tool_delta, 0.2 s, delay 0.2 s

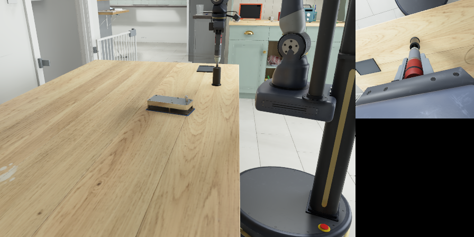R 190 242 1486, 0 100 0, -11 0 -99, 31. Base. Camera 429, 0 38 93, 100 0 0

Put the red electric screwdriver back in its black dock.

R500500531500500500469 B500500500
